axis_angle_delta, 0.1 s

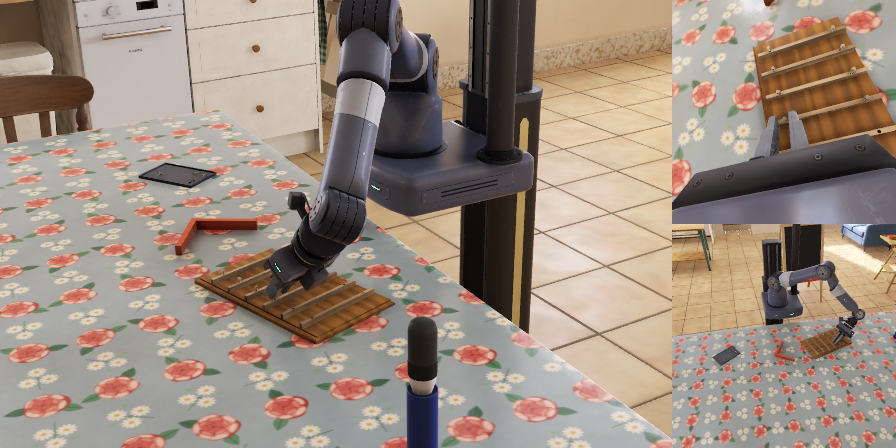R 477 310 43, 21 -63 -75, -95 -31 0, 16. Base. Camera 1001 1652 773, -39 -83 -40, -90 44 -3

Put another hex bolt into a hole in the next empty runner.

position: -0.2 -1.3 2.2; rotation: -0.36 0.76 0.55 4.3
base: 0.0 0.0 0.0
